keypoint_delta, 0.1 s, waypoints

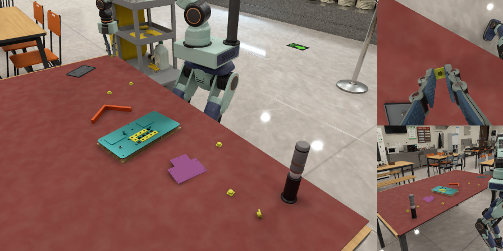R -468 602 1681, -1 100 0, 98 1 -18, 18. Base. Camera 671, 0 56 83, 100 1 0

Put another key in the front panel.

R539490410507500497497500503
